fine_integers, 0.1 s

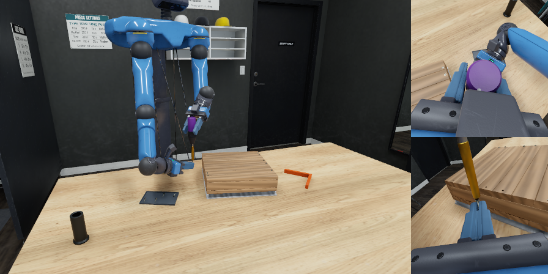R 508 -268 856, 8 96 -26, 100 -8 0, 2. L 513 -269 1025, 25 -73 -64, -95 -32 -1, 41. Base. Camera 1286 -963 1317, -67 68 -30, 72 70 -1
50808,-26779,85582,-14703,-13519,-11281,185,51338,-26882,102452,19997,-14429,9482,4061,0,0,0

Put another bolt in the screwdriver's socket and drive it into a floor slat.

50783,-26769,85603,-14703,-13520,-11282,329,51264,-26883,102214,19994,-14429,9487,3090,5,13,4
